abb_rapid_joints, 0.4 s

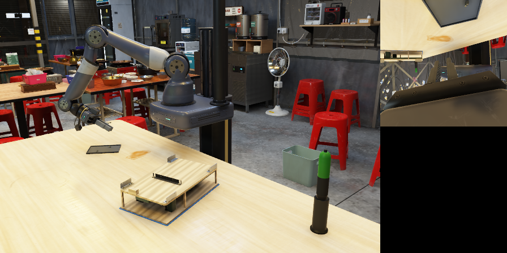R joints 36 73 72 14 95 -5, 347 -146 875, -54 68 -49, -69 -69 -21, 17. Torso joints 588. Base. Camera 977 1285 1332, -58 -76 -29, -79 61 -3
MoveAbsJ [36.2,73.0,72.4,13.7,94.8,-5.3], vmax, fine, tool0;
g_MoveTo 16.9;
Set_torso [588.4];
Set_base [0.0,0.0,0.0];

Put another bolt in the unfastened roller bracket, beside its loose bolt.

MoveAbsJ [41.6,81.9,59.1,9.0,104.2,5.5], vmax, fine, tool0;
Set_base [0.1,-0.2,0.0];
